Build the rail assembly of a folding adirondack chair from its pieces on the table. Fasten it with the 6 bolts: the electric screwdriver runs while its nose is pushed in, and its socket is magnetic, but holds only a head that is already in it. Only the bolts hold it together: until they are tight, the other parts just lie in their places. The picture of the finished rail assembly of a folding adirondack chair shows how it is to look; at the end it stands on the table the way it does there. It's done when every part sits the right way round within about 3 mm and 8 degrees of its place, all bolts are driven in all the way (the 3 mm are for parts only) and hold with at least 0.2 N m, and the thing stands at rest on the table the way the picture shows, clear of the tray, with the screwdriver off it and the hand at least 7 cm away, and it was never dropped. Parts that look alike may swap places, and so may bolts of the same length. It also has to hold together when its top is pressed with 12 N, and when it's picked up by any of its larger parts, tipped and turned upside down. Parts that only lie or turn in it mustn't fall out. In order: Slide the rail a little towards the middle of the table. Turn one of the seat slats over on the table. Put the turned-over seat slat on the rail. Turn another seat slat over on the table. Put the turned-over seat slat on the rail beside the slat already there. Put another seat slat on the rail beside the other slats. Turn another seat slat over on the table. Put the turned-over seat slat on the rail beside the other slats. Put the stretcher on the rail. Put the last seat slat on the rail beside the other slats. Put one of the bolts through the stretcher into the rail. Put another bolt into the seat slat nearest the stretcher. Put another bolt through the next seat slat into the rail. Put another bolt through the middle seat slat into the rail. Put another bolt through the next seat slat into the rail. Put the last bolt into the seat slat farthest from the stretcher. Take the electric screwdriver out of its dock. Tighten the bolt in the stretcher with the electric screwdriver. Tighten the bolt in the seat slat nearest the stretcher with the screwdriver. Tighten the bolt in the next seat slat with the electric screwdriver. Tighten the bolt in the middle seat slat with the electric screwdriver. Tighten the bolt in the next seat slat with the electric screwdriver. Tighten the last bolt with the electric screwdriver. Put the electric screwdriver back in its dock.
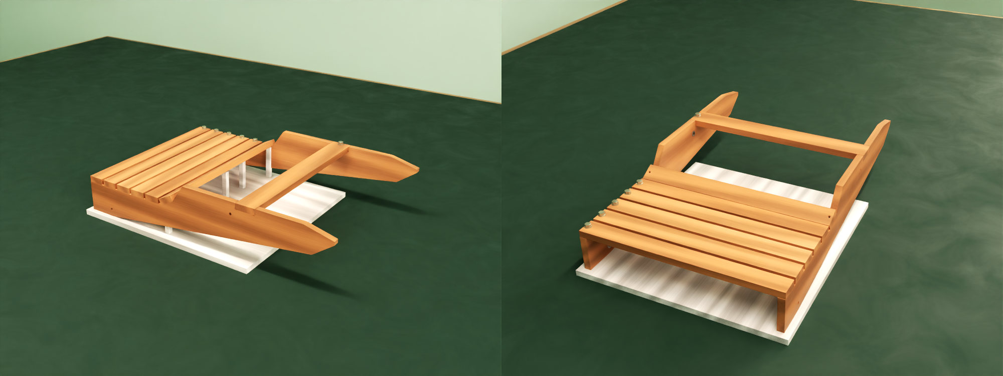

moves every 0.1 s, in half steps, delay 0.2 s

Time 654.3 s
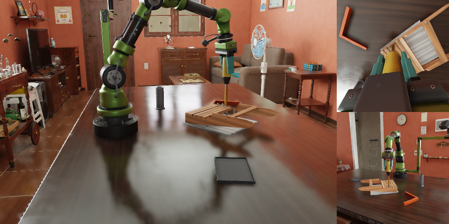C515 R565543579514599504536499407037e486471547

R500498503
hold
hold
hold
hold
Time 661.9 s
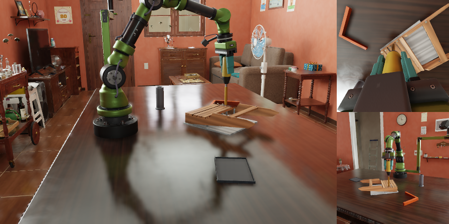C515 R564543579514599504536499407037e486470547

R499502499
hold
hold
hold
hold
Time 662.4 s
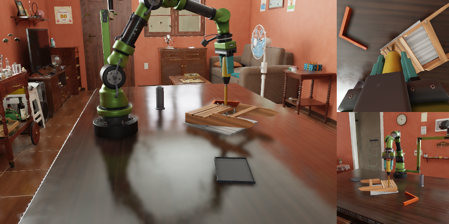C515 R564543579514599504536499407037e486470547

hold
R499500501
R500500503
R501500504
R503500503
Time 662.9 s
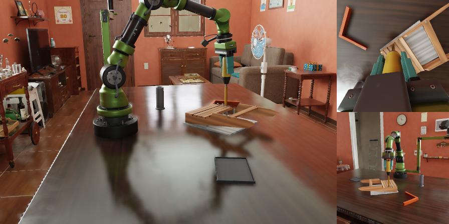C515 R565543579514599504536499407037e486470547

hold
hold
hold
hold
hold
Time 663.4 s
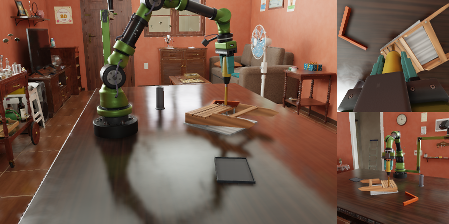C515 R565543579513599503536498407037e487471547

hold
hold
hold
hold
hold
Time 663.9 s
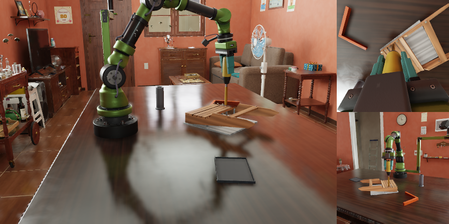C515 R565543579513599503536498407037e487471547

hold
hold
R500500503
hold
hold
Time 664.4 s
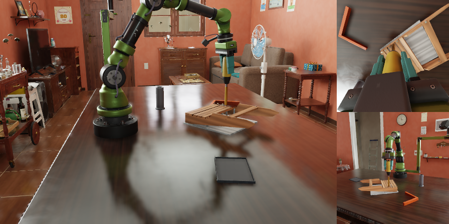C515 R565543579513599503536498407037e487471547

hold
R500502503
hold
hold
hold
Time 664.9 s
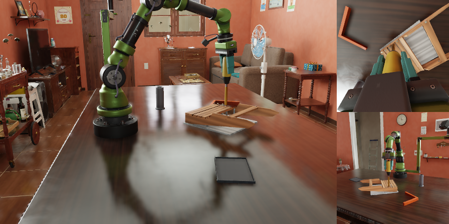C515 R565543579513599503536498407037e487471548

hold
hold
hold
hold
hold
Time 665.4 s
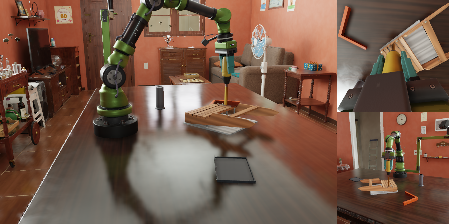C515 R565543579513599503536498407037e487471548

R500500500
R500498500
R500496500
R500494500
hold
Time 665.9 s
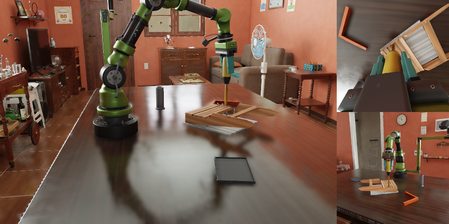C515 R565543579513599504536498407037e487471547

hold
R501496501
hold
hold
hold
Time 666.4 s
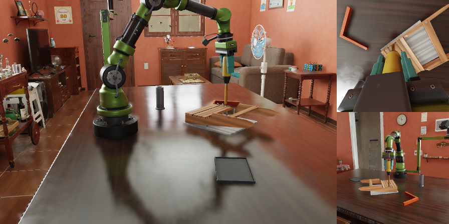C515 R565542580513599504536499407037e487471547

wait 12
R501498499
R501500499
hold
R500502500
hold
R499500501
hold
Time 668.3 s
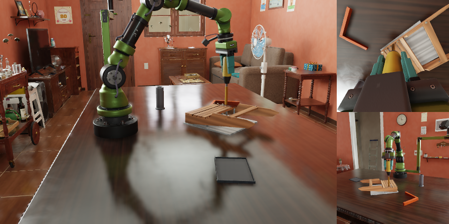C515 R565542579513599504536499407037e487471547

hold
hold
hold
hold
hold
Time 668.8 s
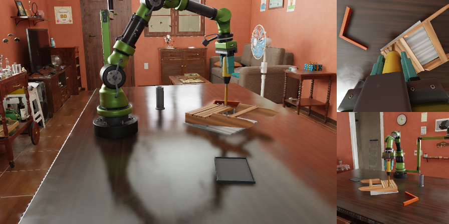C515 R565542580513599504536499407037e487471547

R500500500
R500498500
R501494499
R501490499
R506486500
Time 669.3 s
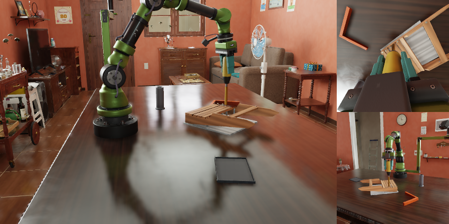C515 R565542579513599504536499407037e487471547

R508486500499498499500
R510488502
R507490502
hold
hold
